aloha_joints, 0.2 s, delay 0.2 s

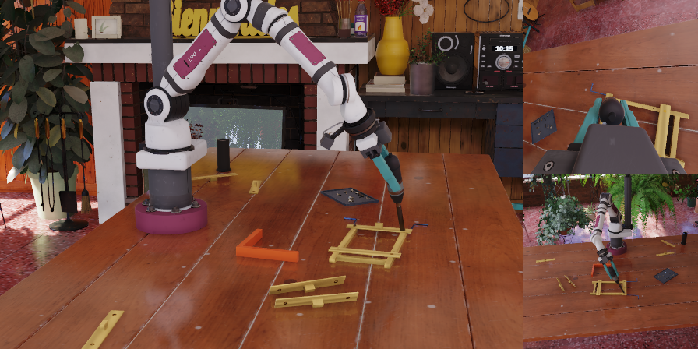R joints 20 39 93 38 47 -65, 521 -62 143, 44 36 -82, 3 -92 -39, 33. Camera 556 -1611 514, -20 95 -23, 98 20 -1
[0.349, 0.672, 1.628, 0.656, 0.814, -1.136, 0.41]

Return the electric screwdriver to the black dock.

[0.375, 0.664, 1.621, 0.656, 0.857, -1.165, 0.01]
